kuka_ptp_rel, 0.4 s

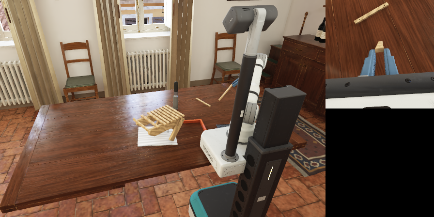R joints 40 59 61 41 88 -129, 637 -286 144, 16 73 -67, 98 -21 0, 15. Torso joints 455. Base. Camera -794 689 874, 84 -22 -50, -25 -97 0

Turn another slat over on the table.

PTP_REL {A1 -0.20, A2 -0.16, A3 -0.06, A4 -12.44, A5 -9.64, A6 1.93}
GRIP(11.2)
